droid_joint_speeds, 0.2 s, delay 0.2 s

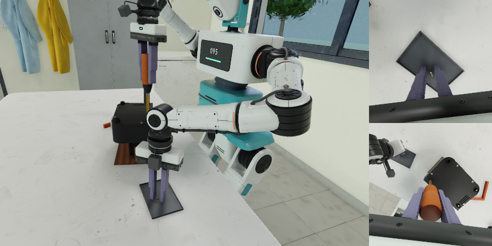R joints 127 3 -104 76 -52 89 53, 430 34 1088, 0 0 -100, 26 -97 0, 36. L joints 77 46 -95 97 -103 78 -82, 474 240 775, 3 2 -100, -72 70 0, 21. Torso joints 331. Base. Camera 676 717 1257, -46 -79 -41, -88 48 6

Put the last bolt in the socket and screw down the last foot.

[0.00, 0.00, 0.00, 0.00, 0.00, 0.00, 0.00, 1.00, 0.00, 0.00, 0.00, -0.02, 0.01, 0.00, -0.03, 0.91, 0.000, 0.000, 0.000, 0.00]
